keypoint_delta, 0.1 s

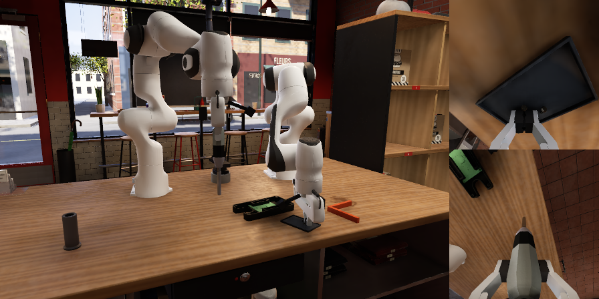R -19 120 867, 1 100 0, 3 0 -100, 34. L 287 434 977, 3 100 0, -7 0 100, 2. Camera 451, 0 18 98, 100 0 0

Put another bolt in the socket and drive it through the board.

R500499500501500467499500533 L500500500500500496500500505
